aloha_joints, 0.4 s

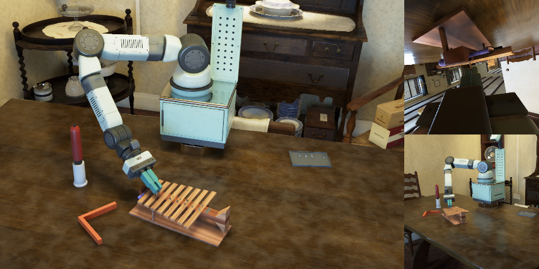R joints 68 79 43 119 67 21 8, 431 -41 87, 50 74 -44, -82 57 3, 6. Camera 1684 339 1072, -84 -16 -51, -21 98 4
[1.188, 1.370, 0.748, 2.085, 1.170, 0.359, 0.136, 0.06]

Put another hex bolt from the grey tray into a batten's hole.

[1.120, 1.326, 0.684, 2.046, 1.094, 0.446, 0.213, 0.00]
